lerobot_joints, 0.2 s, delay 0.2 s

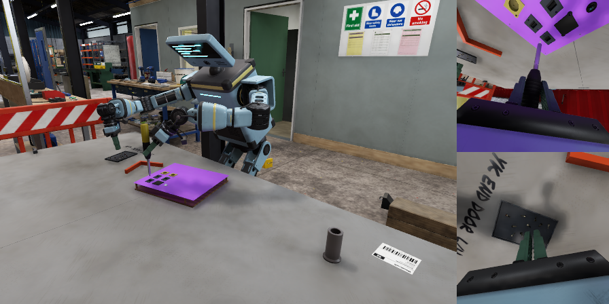R joints 98 35 -61 68 -101 97 -114, 608 -271 62, -9 17 -98, 61 79 8, 6. L joints 111 45 -82 92 81 -48 4, 664 167 158, 51 -48 -72, 68 73 -1, 30. Torso joints 366. Base. Camera 1184 1174 523, -66 -68 -32, -71 70 0
{"right_j1.pos": 97.7, "right_j2.pos": 35.1, "right_j3.pos": -61.4, "right_j4.pos": 68.4, "right_j5.pos": -101.4, "right_j6.pos": 96.9, "right_j7.pos": -113.6, "right_grip.pos": 5, "left_j1.pos": 110.6, "left_j2.pos": 45.4, "left_j3.pos": -81.5, "left_j4.pos": 92.1, "left_j5.pos": 80.7, "left_j6.pos": -47.7, "left_j7.pos": 4.2, "left_grip.pos": 27, "t1.pos": 366.3, "forward.pos": 0.0, "left.pos": 0.0, "turn_left.pos": 0.0}

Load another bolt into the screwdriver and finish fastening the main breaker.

{"right_j1.pos": 97.0, "right_j2.pos": 38.8, "right_j3.pos": -65.7, "right_j4.pos": 74.7, "right_j5.pos": -109.4, "right_j6.pos": 93.9, "right_j7.pos": -117.0, "right_grip.pos": 7, "left_j1.pos": 110.2, "left_j2.pos": 45.6, "left_j3.pos": -81.6, "left_j4.pos": 92.3, "left_j5.pos": 80.2, "left_j6.pos": -47.4, "left_j7.pos": 4.6, "left_grip.pos": 0, "t1.pos": 366.3, "forward.pos": -0.1, "left.pos": 0.2, "turn_left.pos": 0.0}
